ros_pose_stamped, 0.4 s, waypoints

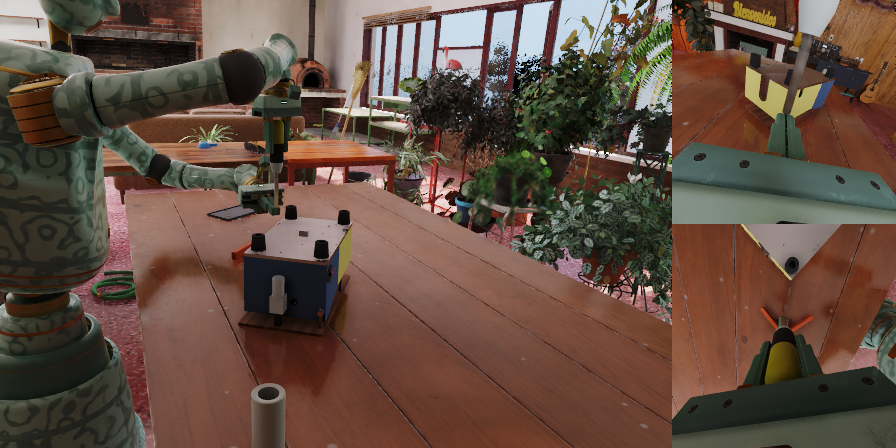R 538 -62 278, 0 0 -100, -92 -38 0, 33. L 537 -50 121, 8 -99 -15, -100 -8 0, 1. Base. Camera 182 -1217 459, 39 87 -29, 92 -40 4
right_pose: {position: {x: 0.5376, y: -0.0621, z: 0.2775}, orientation: {x: -0.831, y: 0.556, z: 0.001, w: 0.001}}
right_gripper: {position: 0.0327}
left_pose: {position: {x: 0.5365, y: -0.0498, z: 0.1210}, orientation: {x: 0.558, y: -0.513, z: 0.479, w: 0.443}}
left_gripper: {position: 0.0007}
base: {forward: 0.0000, left: 0.0000, turn_left: 0.000}

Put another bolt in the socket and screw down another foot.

right_pose: {position: {x: 0.5369, y: -0.0621, z: 0.2792}, orientation: {x: -0.835, y: 0.550, z: 0.003, w: -0.001}}
right_gripper: {position: 0.0223}
left_pose: {position: {x: 0.5365, y: -0.0499, z: 0.1204}, orientation: {x: 0.560, y: -0.512, z: 0.478, w: 0.442}}
left_gripper: {position: 0.0107}
base: {forward: 0.0000, left: 0.0004, turn_left: 0.000}
